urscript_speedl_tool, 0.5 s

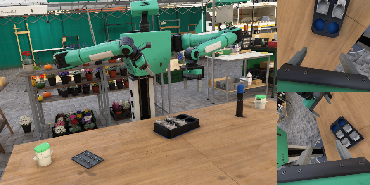R 47 227 1271, 55 71 45, 16 44 -89, 68. L 299 376 1368, 0 100 0, -60 0 80, 93. Base. Camera 600, -2 27 96, 100 7 0

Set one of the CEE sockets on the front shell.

speedl(in_tool([0.001, -0.001, 0.001, 0.00, 0.00, 0.00]), a=5) # right
rq_move(98) # right
speedl(in_tool([-0.208, -0.068, -0.024, 0.00, 0.01, -0.07]), a=5) # left
rq_move(40) # left
set_base([0.000, 0.000, 0.000])
